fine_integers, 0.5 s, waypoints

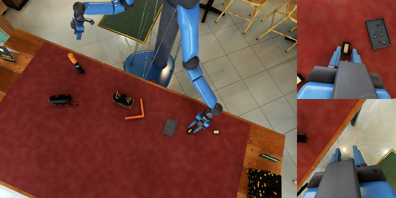R 507 -311 106, 36 -8 -93, -21 -98 0, 40. L 273 716 29, 58 6 -81, 11 -99 0, 35. Base. Camera 671 599 1154, -24 -20 -95, -78 63 7
50684,-31063,10575,30273,-3193,5845,4043,27303,71629,2863,-29537,-1701,-9605,3528,0,0,0

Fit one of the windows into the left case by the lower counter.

50677,-31060,10577,30273,-3194,5846,4043,27831,71720,2099,-29596,-1571,-9620,3512,3,-15,-1
